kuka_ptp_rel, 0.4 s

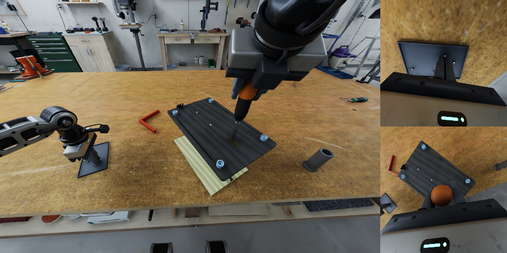R joints 138 39 -100 125 -77 88 -86, 372 -132 318, 49 -10 -87, -19 -98 0, 34. L joints 60 68 -71 100 -103 83 -48, 421 360 15, 0 0 -100, -98 -20 0, 2. Torso joints 329. Base. Head -2 42. Camera 123 -3 449, 74 -3 -67, -3 -100 0

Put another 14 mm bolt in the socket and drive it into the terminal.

R: GRIP(24.6)
L: GRIP(0.4)
